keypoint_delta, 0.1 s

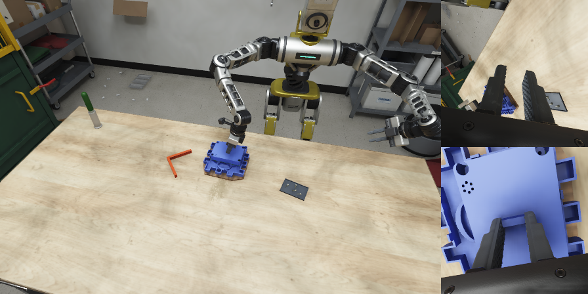R 40 902 886, -25 97 6, 28 1 96, 25. L 632 738 795, -48 72 50, 12 62 -78, 21. Base. Camera 983, 0 71 71, 100 0 0

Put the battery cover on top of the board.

R499502500495499484505500516 L500500500 B500500500
